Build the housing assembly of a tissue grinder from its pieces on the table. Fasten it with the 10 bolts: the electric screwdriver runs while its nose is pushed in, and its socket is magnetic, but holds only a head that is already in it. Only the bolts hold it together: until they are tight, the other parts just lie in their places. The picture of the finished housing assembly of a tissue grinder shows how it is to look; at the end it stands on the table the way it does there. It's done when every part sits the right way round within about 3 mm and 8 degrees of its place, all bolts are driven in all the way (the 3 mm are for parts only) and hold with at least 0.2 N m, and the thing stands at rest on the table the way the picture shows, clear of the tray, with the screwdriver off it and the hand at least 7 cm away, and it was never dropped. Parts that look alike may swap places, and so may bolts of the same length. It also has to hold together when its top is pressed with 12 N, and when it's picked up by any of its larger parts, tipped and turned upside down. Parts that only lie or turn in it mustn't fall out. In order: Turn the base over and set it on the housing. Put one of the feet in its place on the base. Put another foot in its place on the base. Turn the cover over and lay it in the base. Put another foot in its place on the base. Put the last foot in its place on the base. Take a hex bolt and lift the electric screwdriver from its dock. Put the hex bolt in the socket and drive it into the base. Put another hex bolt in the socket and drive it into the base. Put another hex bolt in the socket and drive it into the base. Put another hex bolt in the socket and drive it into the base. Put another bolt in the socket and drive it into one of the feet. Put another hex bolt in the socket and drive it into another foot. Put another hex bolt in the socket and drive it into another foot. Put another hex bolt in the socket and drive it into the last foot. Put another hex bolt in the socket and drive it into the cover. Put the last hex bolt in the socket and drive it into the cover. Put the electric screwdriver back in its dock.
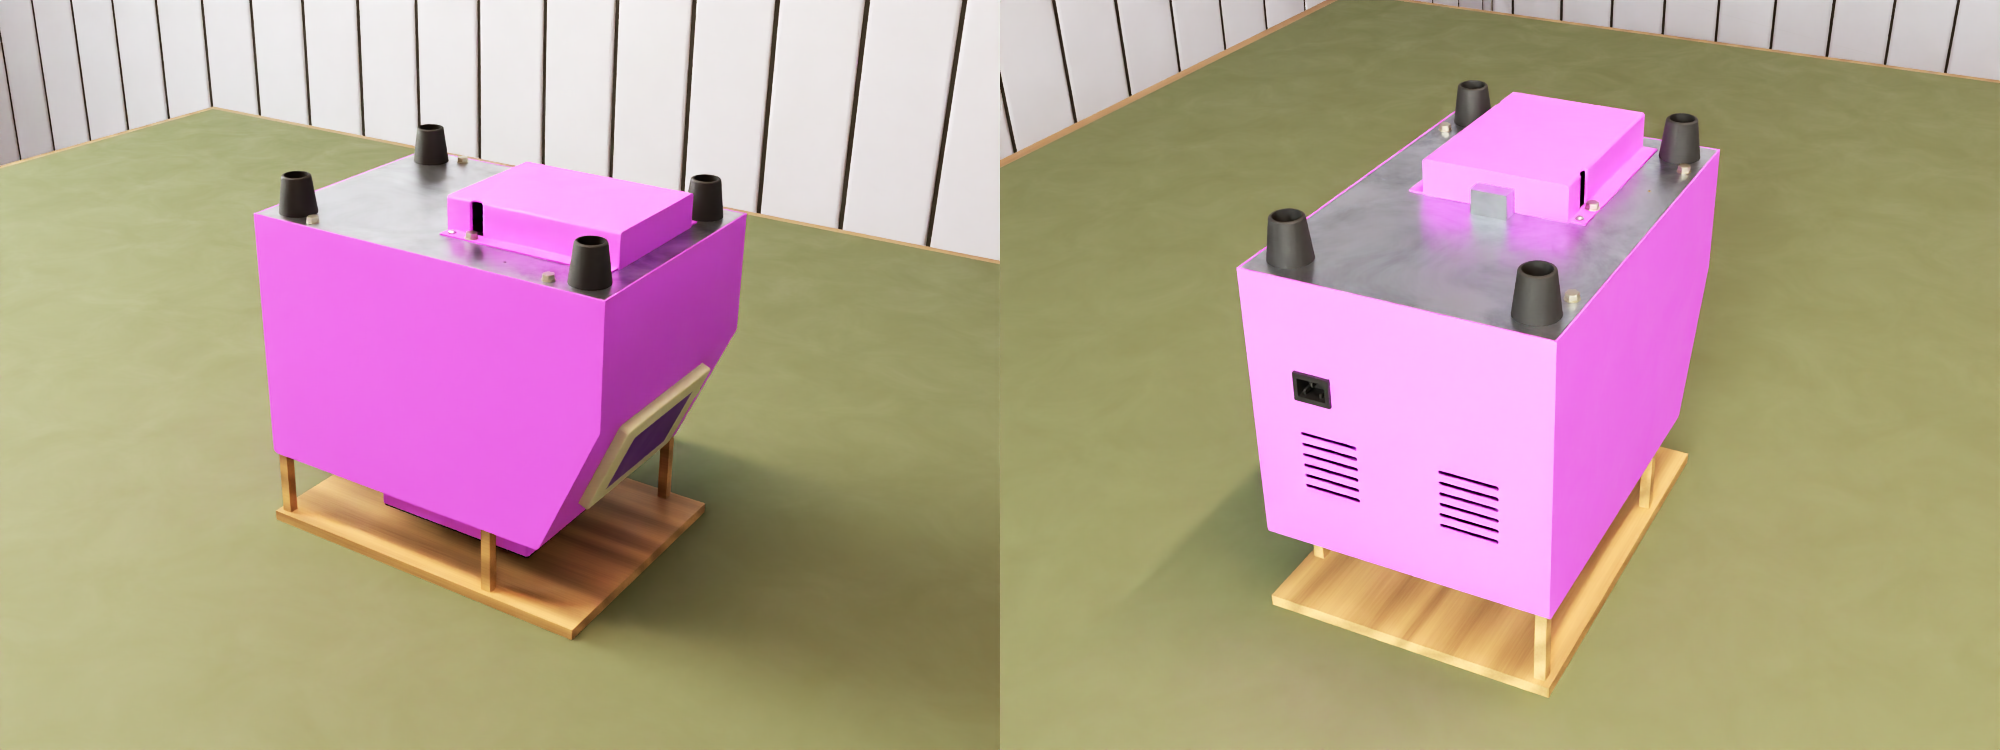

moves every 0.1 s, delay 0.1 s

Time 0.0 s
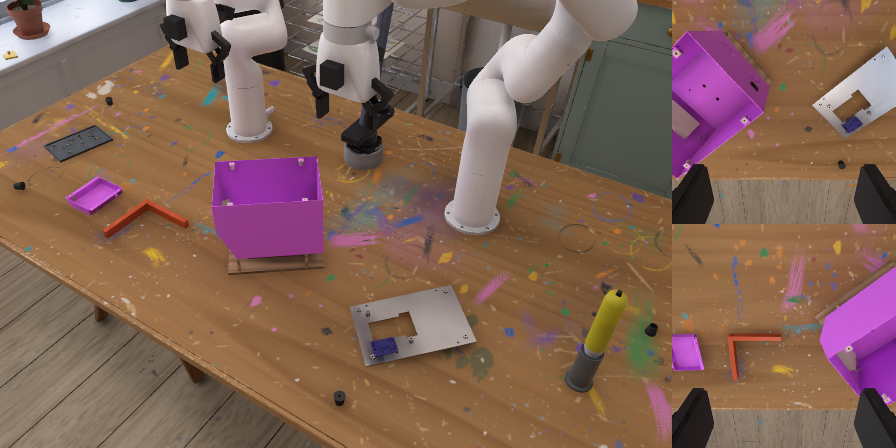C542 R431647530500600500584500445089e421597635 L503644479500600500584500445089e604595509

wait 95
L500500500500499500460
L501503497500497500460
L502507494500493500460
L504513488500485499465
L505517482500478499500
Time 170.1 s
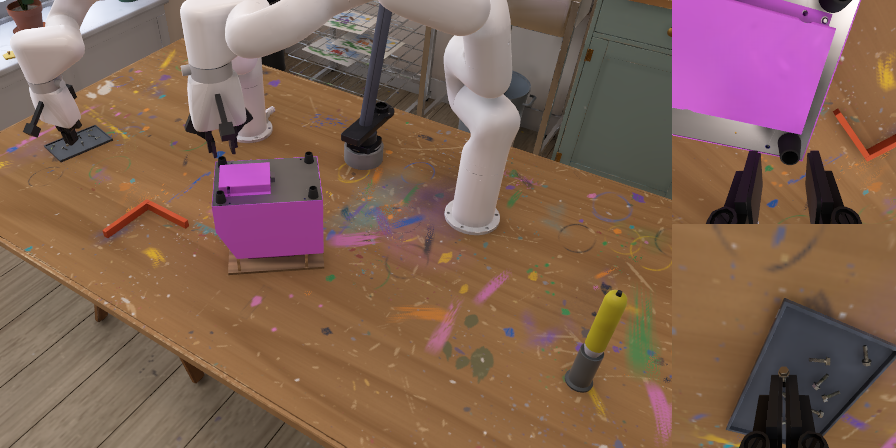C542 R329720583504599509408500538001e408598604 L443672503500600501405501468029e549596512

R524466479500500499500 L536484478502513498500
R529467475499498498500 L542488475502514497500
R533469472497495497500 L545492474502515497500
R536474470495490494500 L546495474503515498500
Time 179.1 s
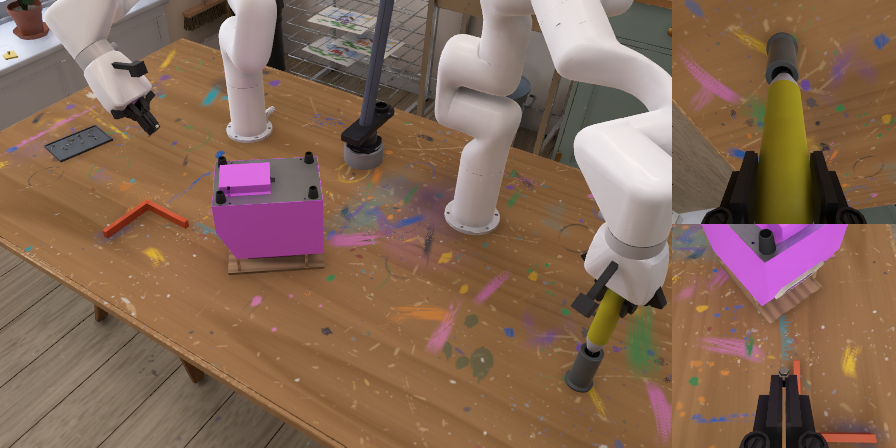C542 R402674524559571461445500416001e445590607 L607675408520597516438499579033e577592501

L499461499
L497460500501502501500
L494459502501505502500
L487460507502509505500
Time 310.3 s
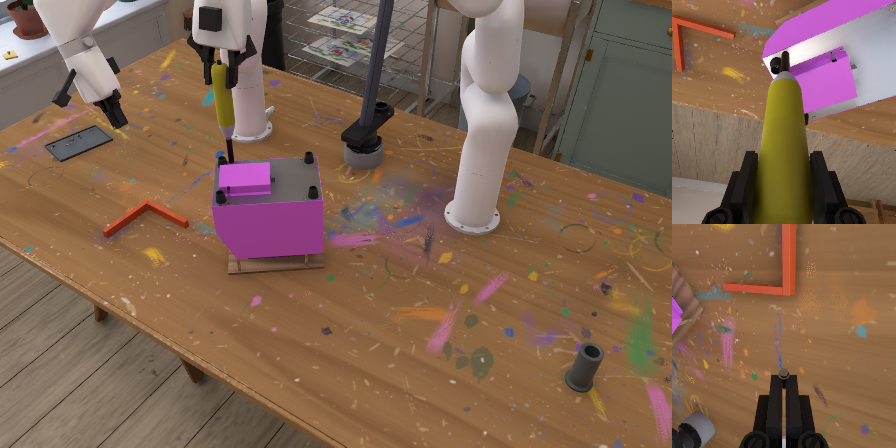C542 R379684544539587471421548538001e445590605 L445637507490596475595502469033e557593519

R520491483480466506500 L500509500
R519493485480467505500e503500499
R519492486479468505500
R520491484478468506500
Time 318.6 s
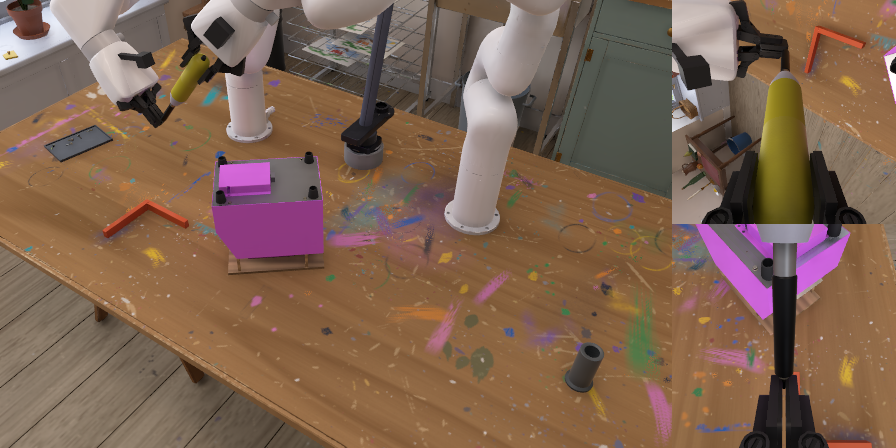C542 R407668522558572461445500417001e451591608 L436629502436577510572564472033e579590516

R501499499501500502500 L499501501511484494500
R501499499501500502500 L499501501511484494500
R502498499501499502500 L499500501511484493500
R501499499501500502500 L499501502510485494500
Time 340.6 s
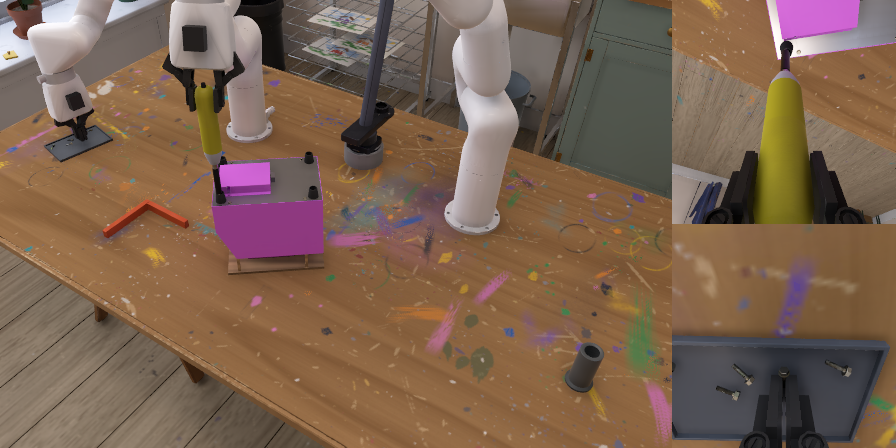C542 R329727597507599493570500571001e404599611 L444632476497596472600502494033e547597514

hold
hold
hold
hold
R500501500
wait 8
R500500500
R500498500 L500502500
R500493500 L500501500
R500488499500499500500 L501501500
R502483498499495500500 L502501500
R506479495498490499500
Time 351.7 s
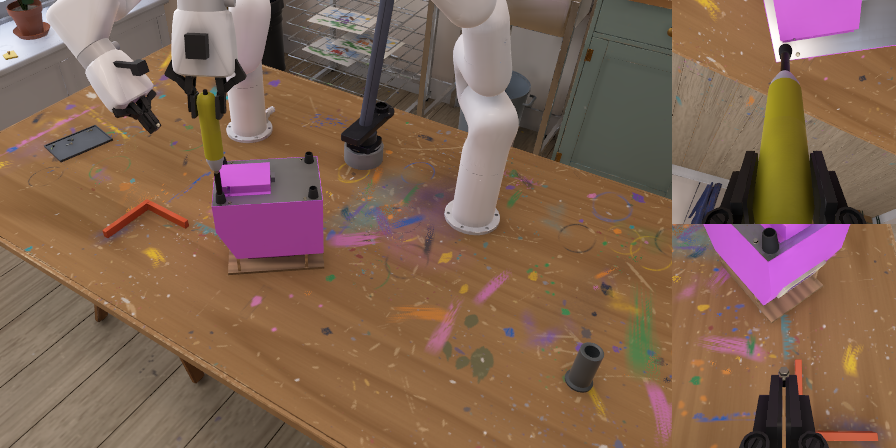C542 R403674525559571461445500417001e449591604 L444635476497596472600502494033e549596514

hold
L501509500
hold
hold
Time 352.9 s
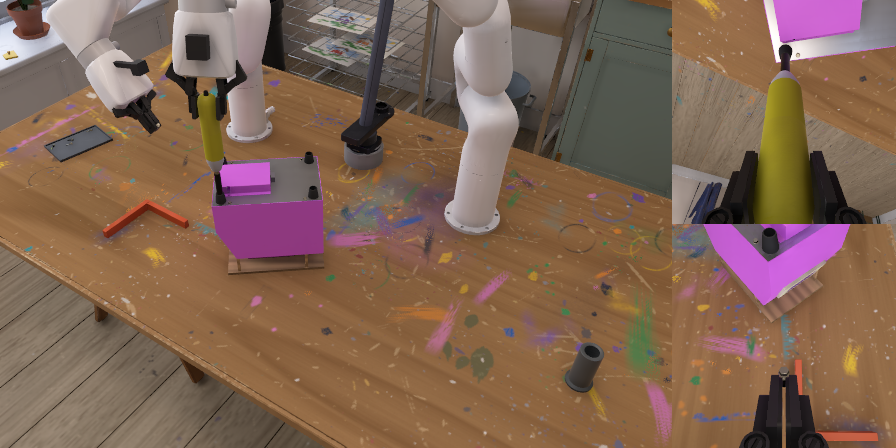C542 R403674525559571461445500417001e449591604 L444636476496596472600502494033e549596514

hold
hold
L500510500
hold
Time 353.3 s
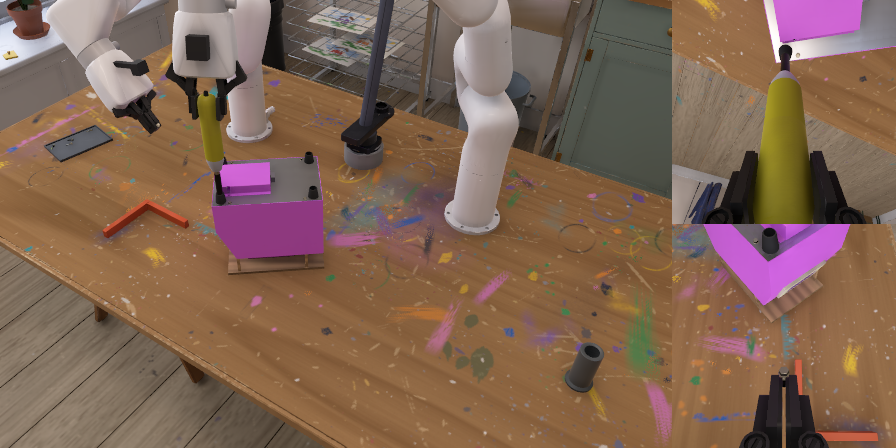C542 R403674525559571461445500417001e449591604 L444636476496596472600502494033e549596514

hold
L500510500
L500510501
hold
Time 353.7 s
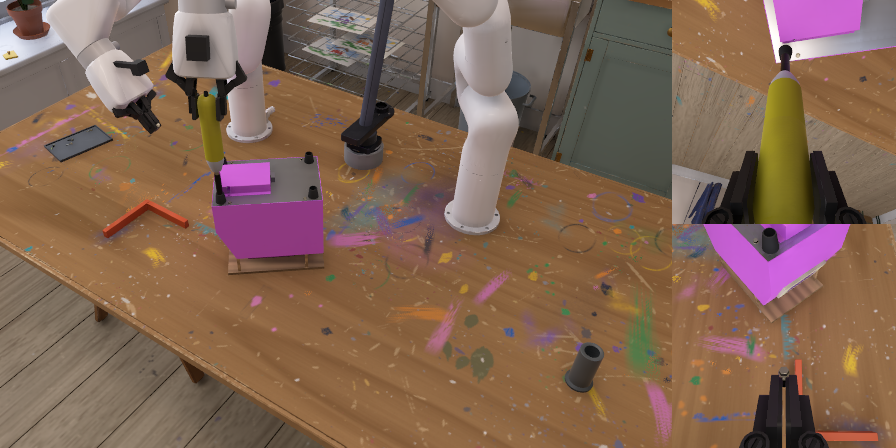C542 R403674525559571461445500417001e449591604 L444636476496596472600502494033e549596514

L499510501
hold
hold
L500510500
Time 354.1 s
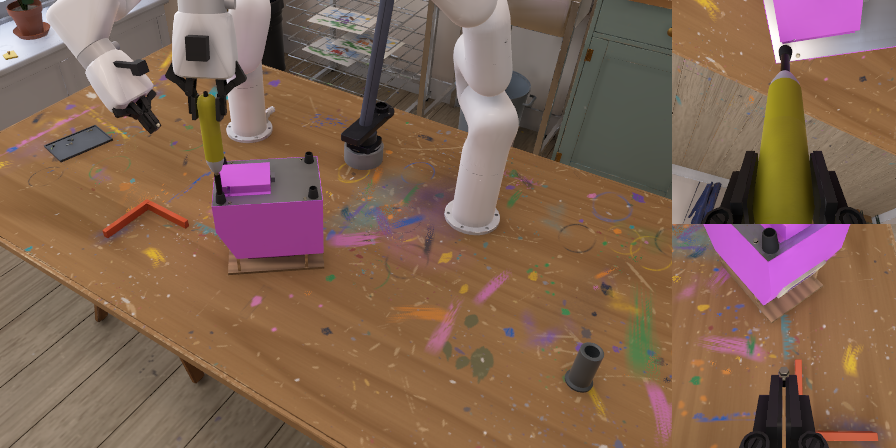C542 R403674525559571461445500417001e449591604 L444636476497596472600502494033e549596514

hold
hold
hold
hold
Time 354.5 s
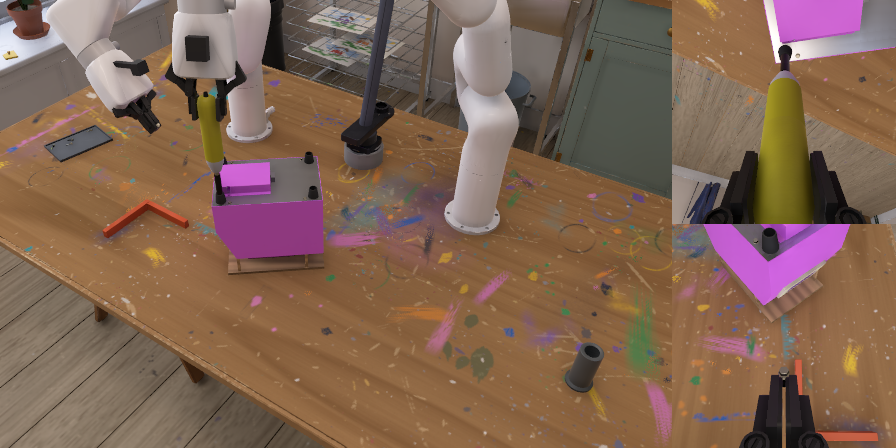C542 R403674525559571461445500417001e449591604 L444636476497596472600502494033e549596514

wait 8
L500509500
L500507500
L500504500
L500499499
L500492500e496502503
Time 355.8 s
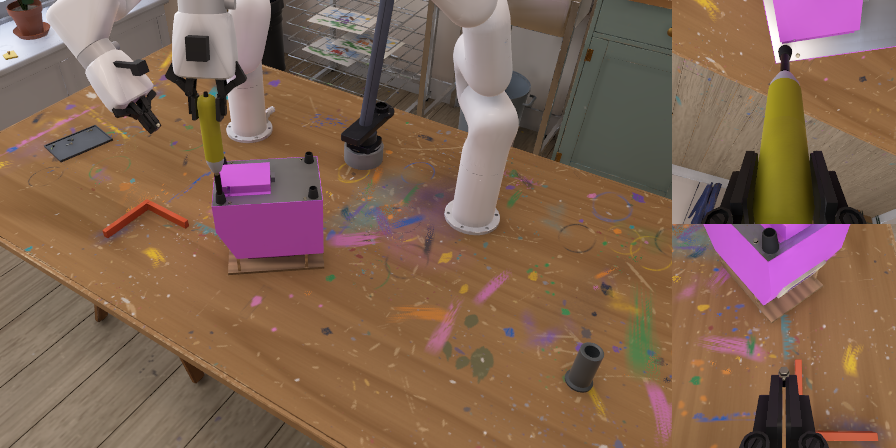C542 R403674525559571461445500417001e449591604 L444636476497596472600502494033e549596514

L501485501
L502476504501502502500
L502468507503504505500
L500473512506507509500
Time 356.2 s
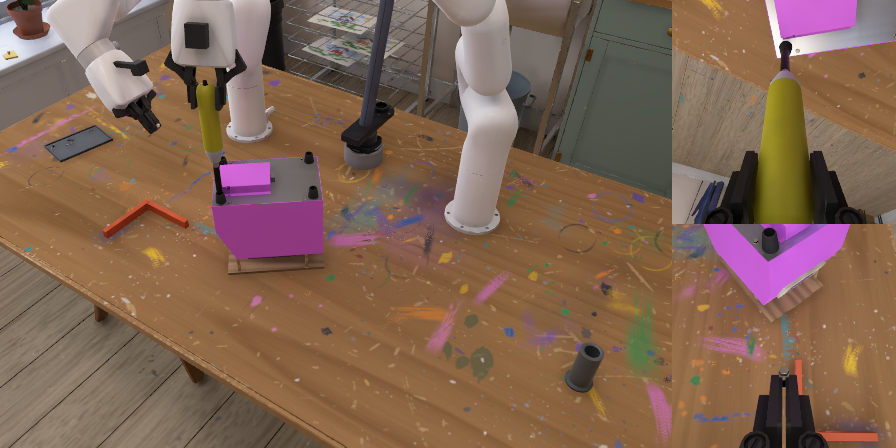C542 R403674525559571461445500417001e449591604 L445629477494596473600504492033e548596515

L498479518507510514500
L496482523508512519500
L493490529509515523500
L490500532509516524500
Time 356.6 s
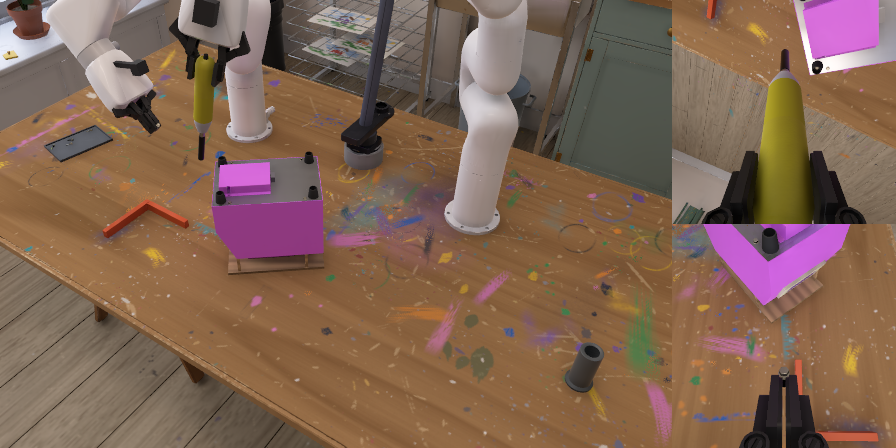C542 R403674525559571461445500417001e449591604 L443622485472595485595525479033e560592515

L489507532509515524500
L489512529508513522500
L490514523506510518500
L492512517504508514500
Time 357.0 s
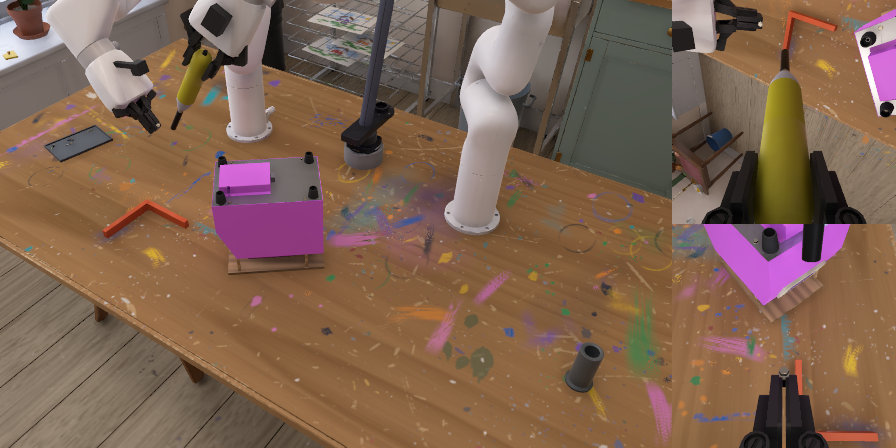C542 R403674525559571461445500416001e449591604 L439626497443582505576555466033e576590516

L494508511503505509500
L497504506501502505500
L499501502
hold
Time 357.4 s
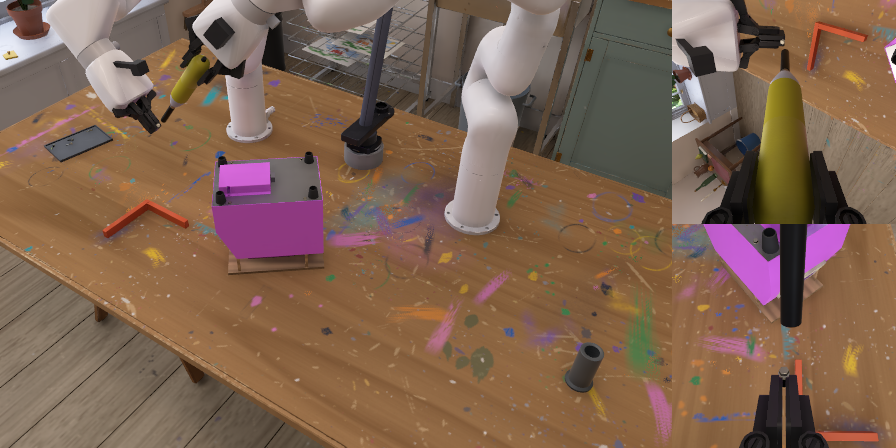C542 R403674525559571461445500417001e449591604 L436630501434575510568564464033e579590516

L500499501501500501500
hold
hold
hold
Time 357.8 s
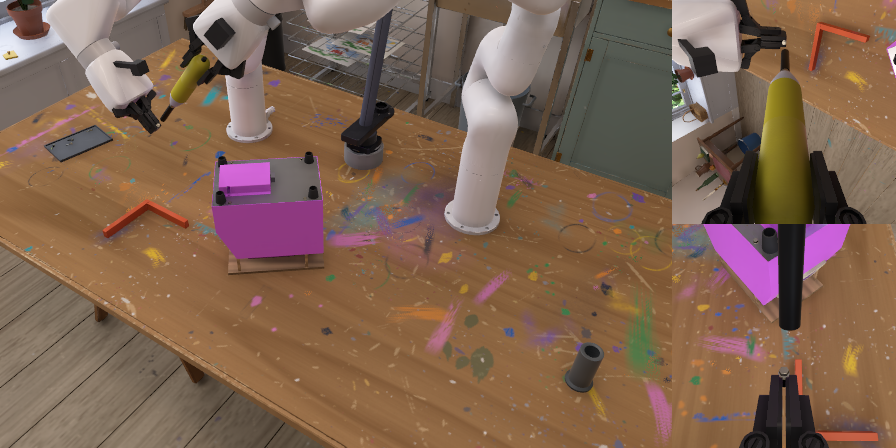C542 R403674525559571461445500417001e449591604 L436630501434574511567565464033e580590516

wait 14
R500499500
R501498499
R503495497
R505493496
R505492495
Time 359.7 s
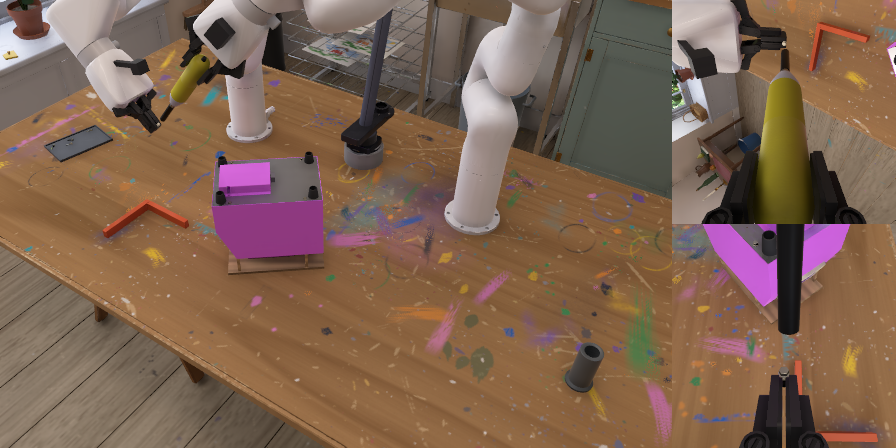C542 R403673525559571461445500417001e449591604 L436630501434574511567565464033e580590516

R505491495
R505491495
R504492496
R502494498e504501497
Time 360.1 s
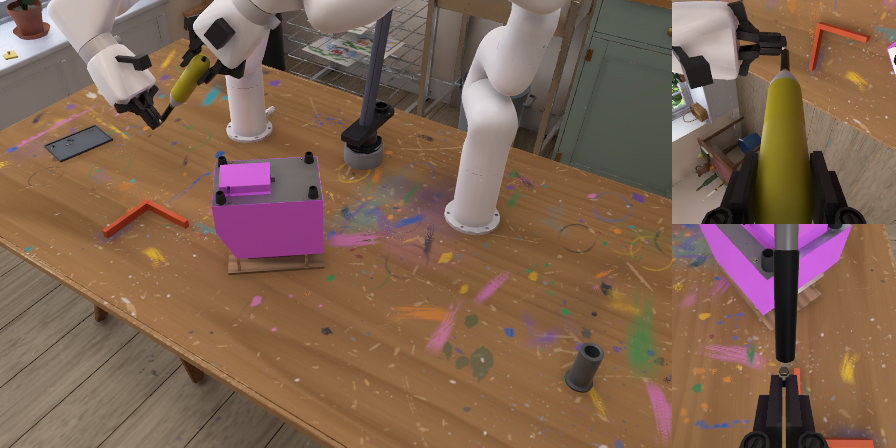C542 R405669523559571461445500417001e452591605 L436630501434574511567565464033e580590516

R501495499
R501497499
R502498499
R503498498
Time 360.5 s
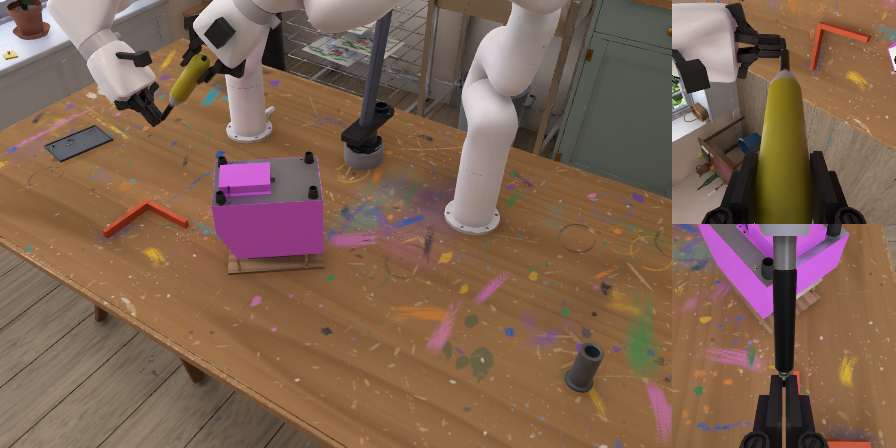C542 R406668522559571461445500417001e453591604 L436629501434574511567565464033e580590516

hold
R503499498
R502500499 L499503502
R503500498 L499503502502498499500
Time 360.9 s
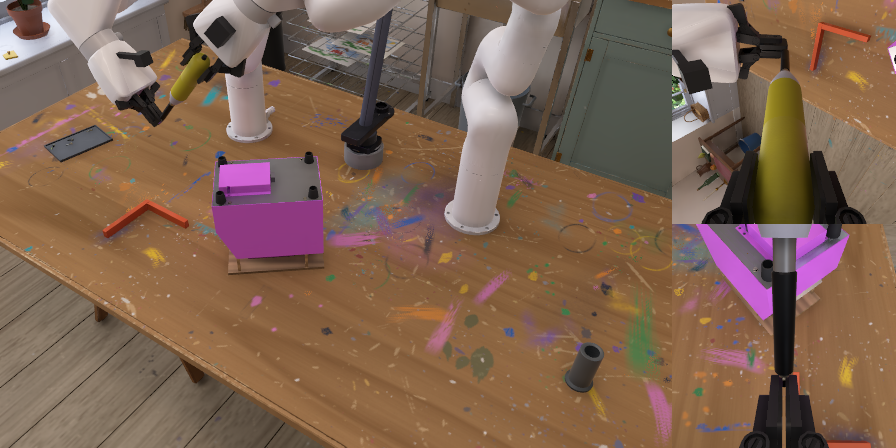C542 R407668521558571461445500417001e453591604 L437629501434574511567565464033e580590516

R502500498500500500500 L498503502504494498500
R502499498501500501500 L499503502507491496500
L499502502509488495500
R502498499501500502500 L499502502511486494500
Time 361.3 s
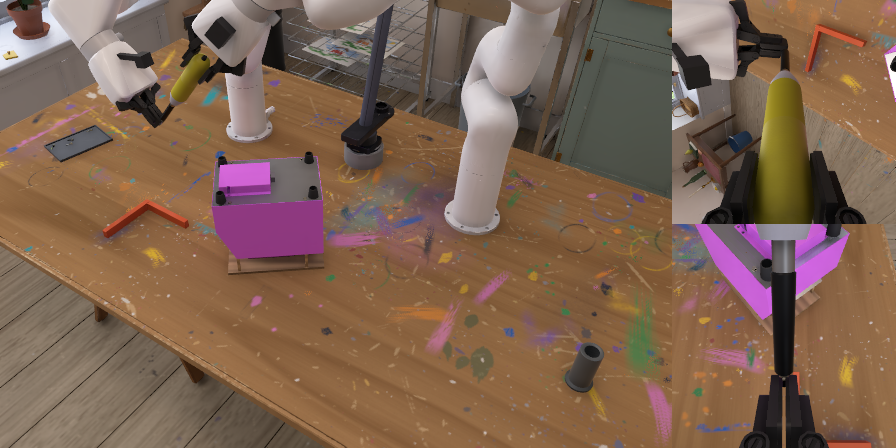C542 R407668521558572462445500417001e454592604 L437629501437577509573564475033e578590516

R501499499501499502500 L498503503511485494500
R501499499501499502500 L498503503511485493500
R501499500501500501500 L498502501511485493500
R502498500501500502500 L498502501511485494500
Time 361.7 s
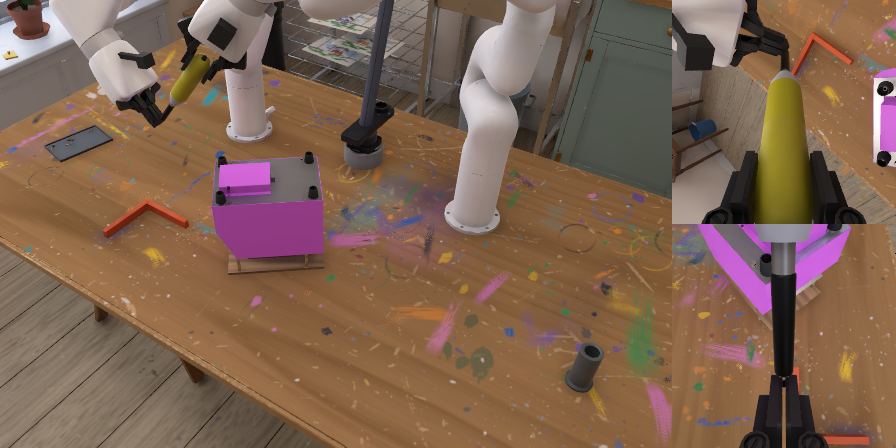C542 R407668521556574463445500417001e455592604 L437629501442581508581559498033e576590517

L498502502510485494500
R502498499501499502500 L499501501511484494500
R501498499502499502500 L499502501511484494500
R501498498502500503500 L500501501511484494500
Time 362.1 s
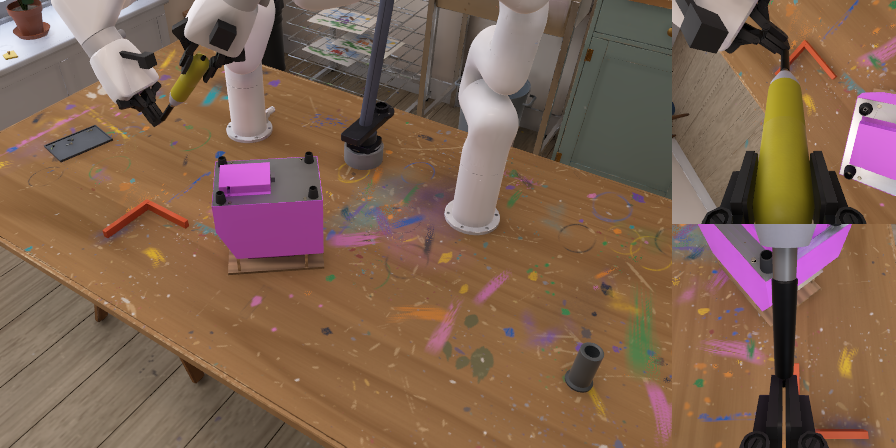C542 R407668522553577464445500417001e456592605 L436629501448585509584548523033e572590516

R501498499502500503500 L499501500511484493500
R501498500502500503500 L499501502510485494500
R501498500502500503500 L499501501511485494500
L499501500511485494500
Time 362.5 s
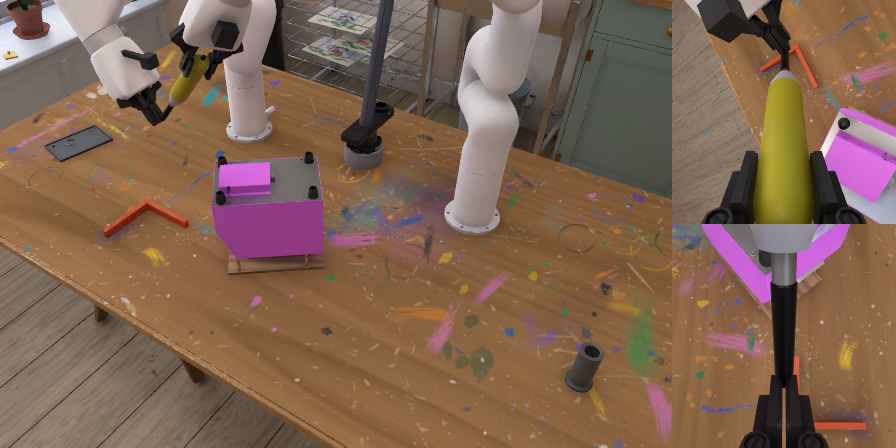C542 R407667522549581467444500417001e459593605 L437629502455589511580533550033e567591516

R501499499501499501500 L499501501511484493500
R501499499 L499501502511485494500
L499501501511485494500
R501499499500500500500 L499502500511485494500
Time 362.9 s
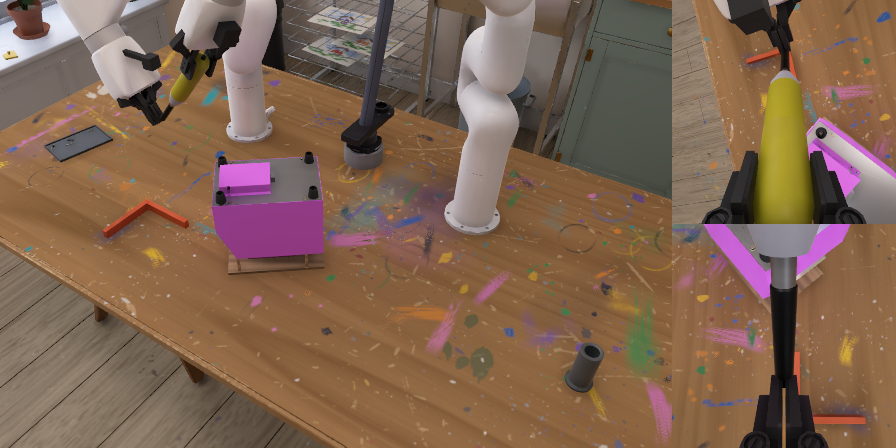C542 R407667522548582469445500416001e459593605 L437629502461591515571519568033e564592515

L499502501510485494500
L499501500509487495500
L499501500507491496500
L499501501504494498500
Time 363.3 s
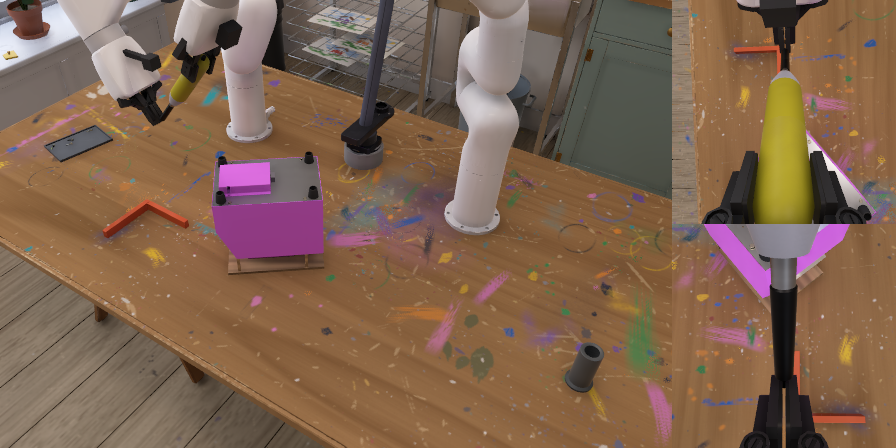C542 R407667521547582469445500417001e459593605 L437629502466592521557502582033e560592514

L499501501
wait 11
L499501500500500501500
L499502500
L499502501498503502500
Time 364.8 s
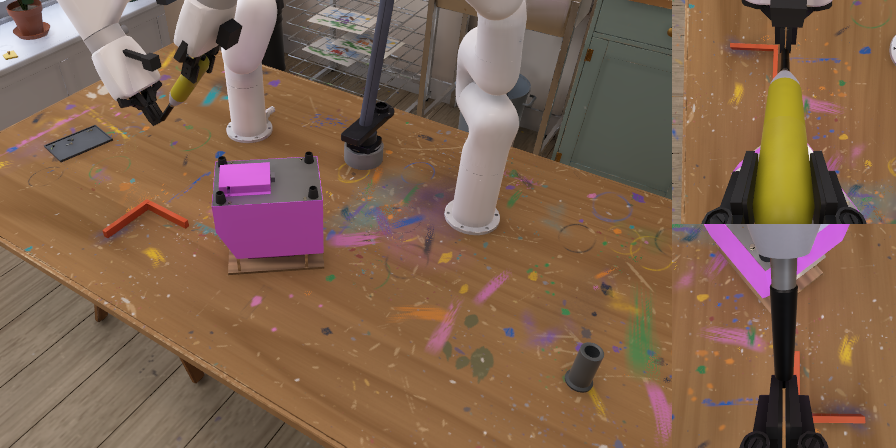C542 R407667521548582469445500417001e459593605 L437629502467592522553498585033e559593514

R501500500 L499502501495507504500
L499501501492510506500
L500501501491513507500
L500501500490514508500
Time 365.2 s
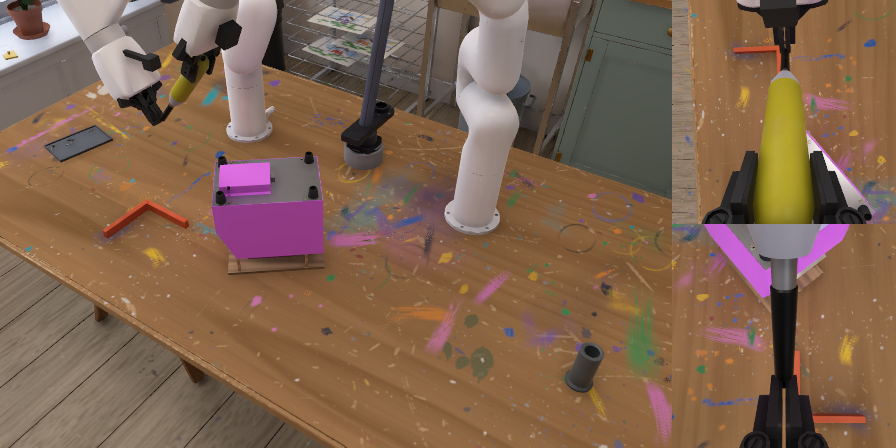C542 R407667522548582469445500417001e459593605 L436630502465592520560506580033e561592515

L499501500490515508500
L499501500489515508500
L499501501489515508500
L499500500490515508500
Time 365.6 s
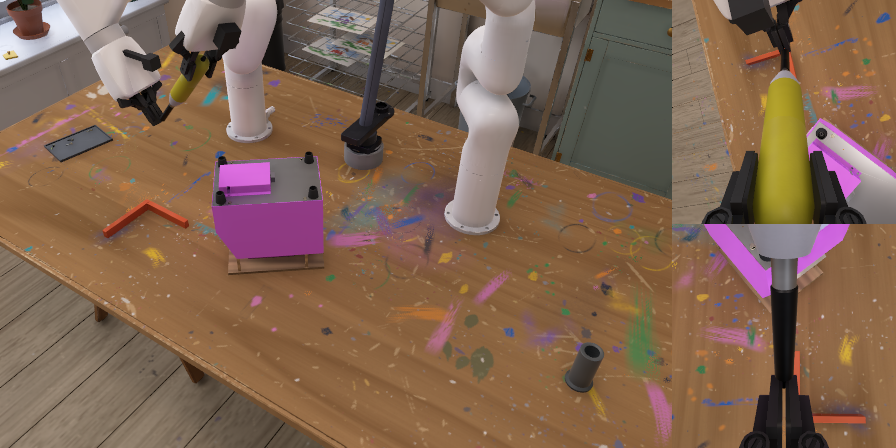C542 R407667522548582469445500417001e459593605 L436630502459590515574523564033e565591515

L498500500490515507500
L498500500490515508500
L499499501489514508500
L499500501489514508500
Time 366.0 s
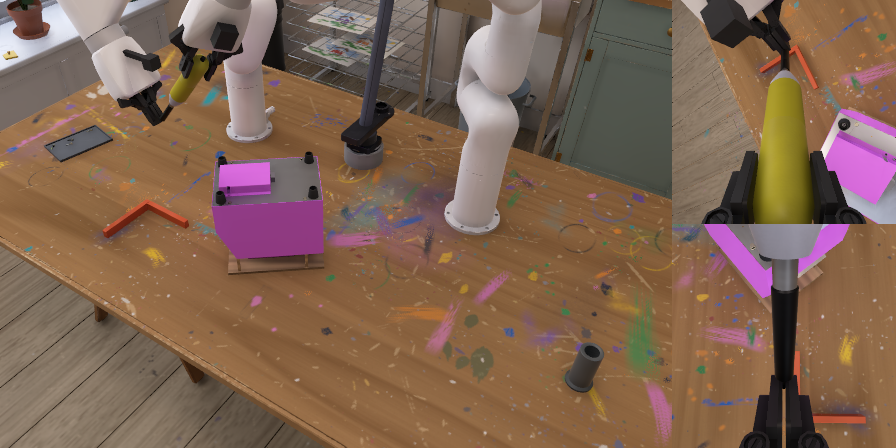C542 R407667522548582469445500417001e459593605 L436630501452587511583540539033e570591516

L499500501490514508500
L499500500490515508500
L500500500490515508500
L499500501490515508500
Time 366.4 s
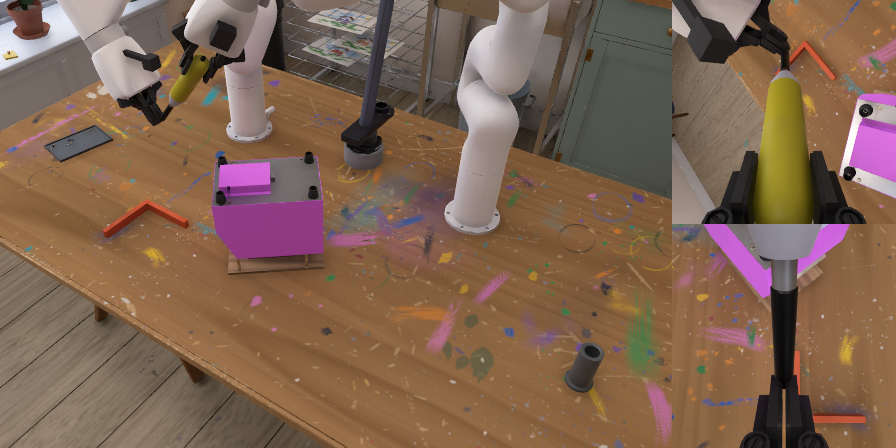C542 R407667522548582469445500417001e459593605 L436630501447584509584551518033e573590517

L499501500490515508500
L499500501490515508500
L500500501490515508500
L500500501490514507500
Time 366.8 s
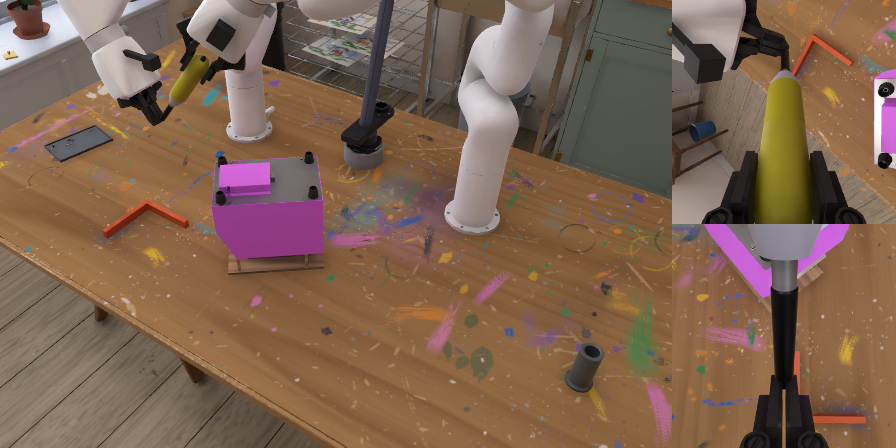C542 R407667522548582469445500417001e459593605 L436630501440580509579561491033e576590517

L500500501490513507500e506500495
L500500501493511506500
L500500499496508504500
L500500501497505502500
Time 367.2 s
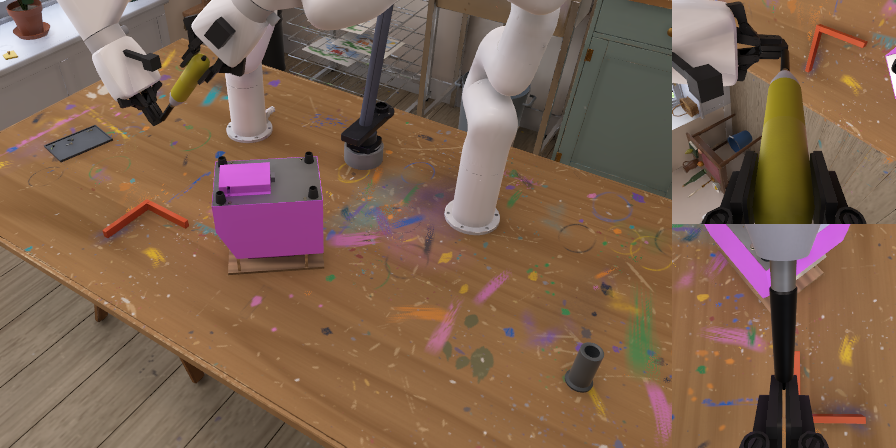C542 R407667522548582469445500417001e459593605 L436630502435575510570565469033e579590516

hold
hold
L499500500
hold
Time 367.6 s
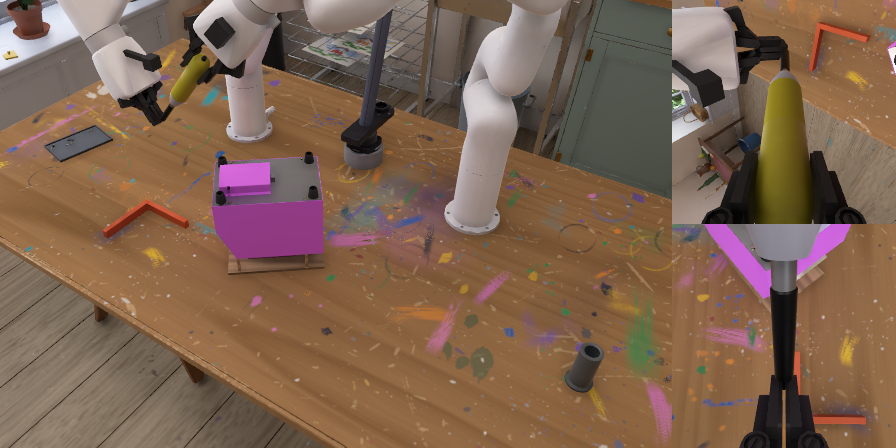C542 R407667522548582469445500416001e459593605 L436630502434574511567565464033e580590516

hold
hold
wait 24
R500500499499500500514
R500500499499500500504
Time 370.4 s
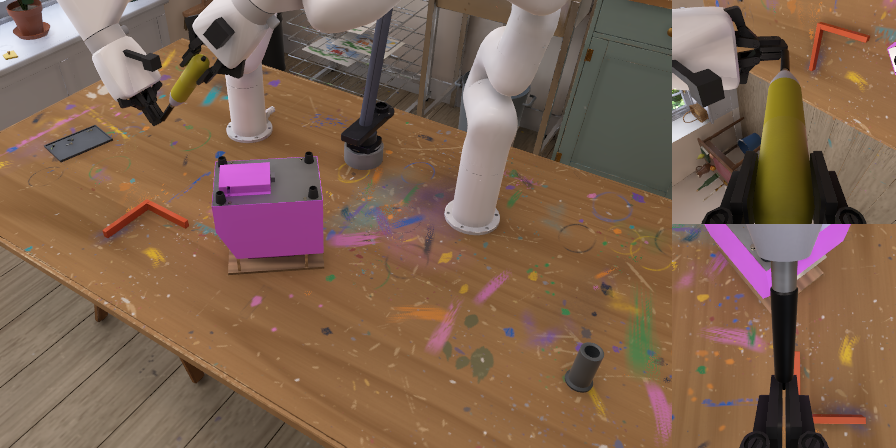C542 R407667521548582469445500416001e459593605 L436630502434574511567565464033e579590516

R500500500500500500500
R499501501 L501498499
R497504502 L503496499
R494508503 L504492498
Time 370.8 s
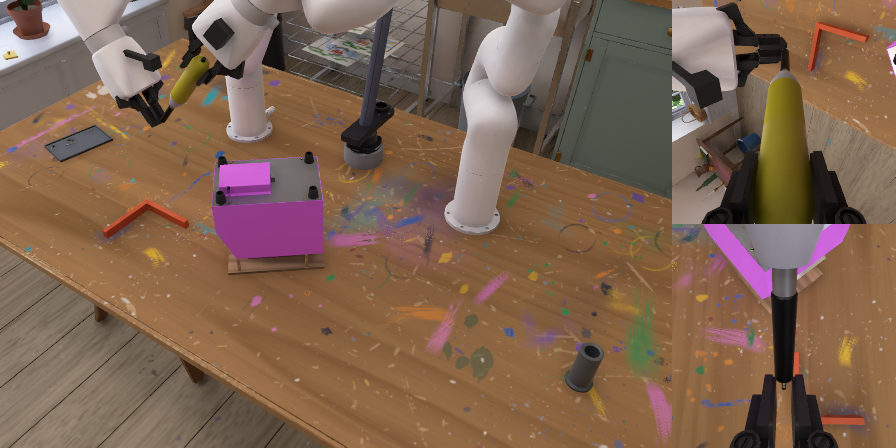C542 R407667521548582469445500416010e459593605 L436630502434575510567564464033e580590516

R492511505 L505488496500500500500
R488513508500500501500 L506484496499499497500
R483514513500499503500 L507480498497497494500
R476515518501498506500 L508479500494496489500
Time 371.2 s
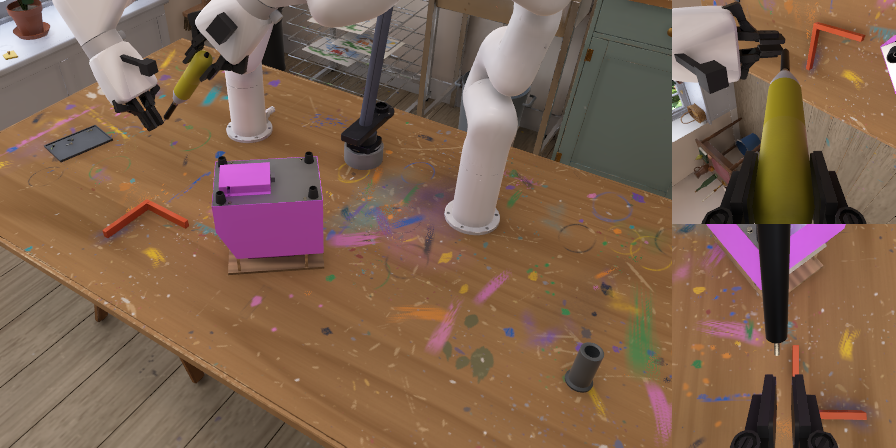C542 R403671523547582469445500416010e457592604 L438626501436576510569563464033e581590516

R470516523501497509500 L509482502491495484500
R467517528501495511500e498500496 L507486504489494480500
R463519533502494513500 L505492506488493478500
R462519534502494514500 L502502506488493478500
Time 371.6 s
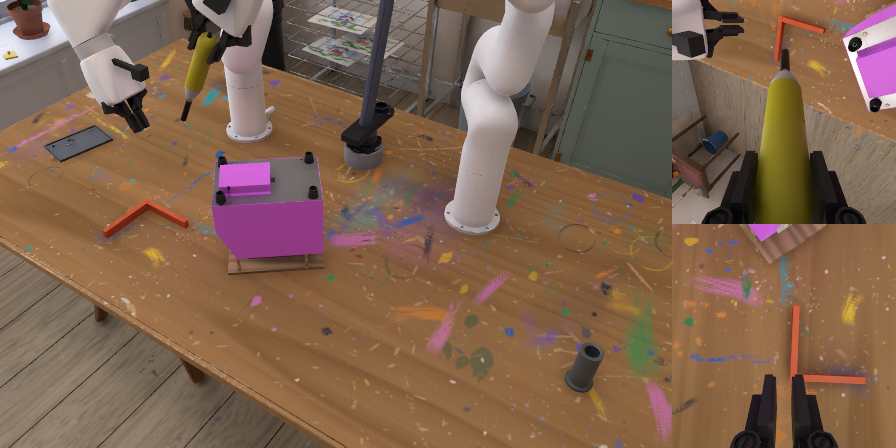C542 R390679534538588472451494413010e454592603 L442619501457590494585538463033e569591517

R462519535503494514500 L499509507488494479500
R463518533503494513500 L497513505491494483500
R460517532503493514500 L497513505493496487500
R459518533504493514500 L498512503495497492500
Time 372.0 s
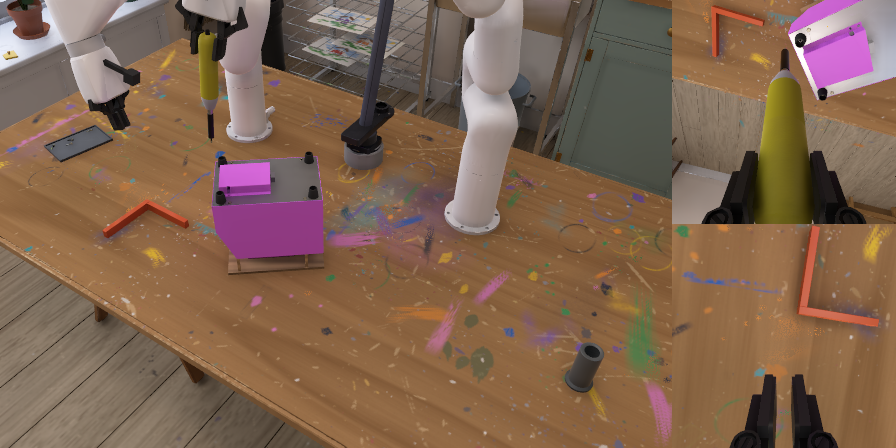C542 R376686546525594477459488410010e452591603 L442622504482596479594510466033e555594518

R459517532504493514500 L498509501497499496500
R459518534504494513500e486499497
R459517534505494513500 L500501500500500499500
R461517532505493514500
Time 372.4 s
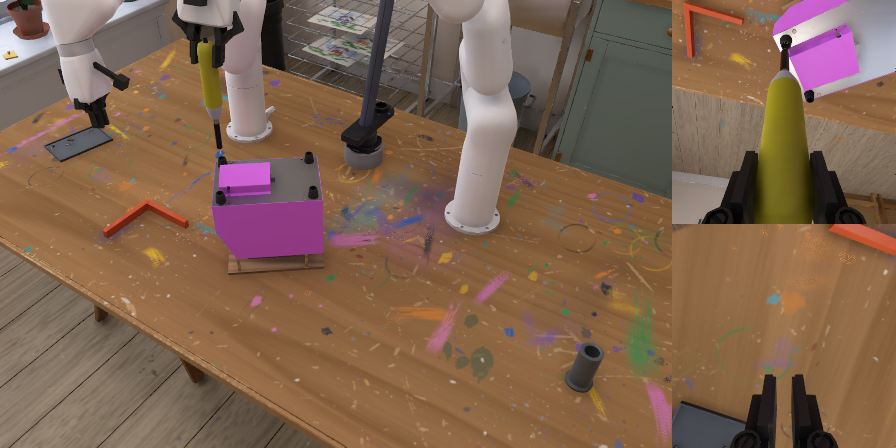C542 R359693560509598483471486405010e446591603 L441626504490596474595501468033e549596519

R461518531505493514500 L500499500
R461521533506493513500
R462522533506493513500
R464523533506494513500
